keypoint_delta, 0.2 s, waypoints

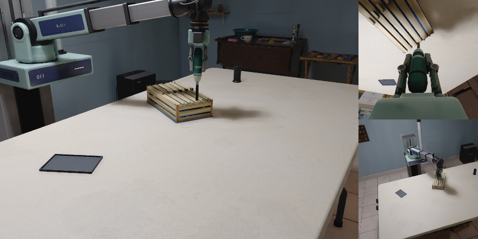R 67 250 1223, -3 100 -6, 99 2 -16, 30. Base. Camera 449, 0 35 94, 100 1 0

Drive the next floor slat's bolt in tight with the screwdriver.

R501497501528501494470500503 B500500500
